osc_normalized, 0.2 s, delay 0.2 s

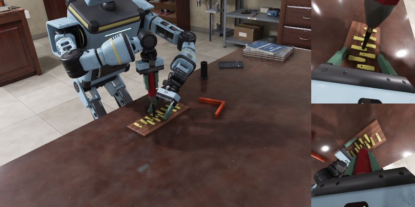R 557 -137 184, 0 -1 -100, -35 -94 1, 33. L 550 -112 27, 2 -77 -63, -100 -2 0, 90. Base. Camera 1437 -889 731, -66 58 -48, 69 72 -8

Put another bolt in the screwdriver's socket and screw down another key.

[-0.001, 0.011, 0.000, 0.000, 0.000, 0.000, 1.00, 0.000, 0.000, 0.000, 0.000, 0.000, 0.000, -0.64, 0.000, 0.000, 0.000]
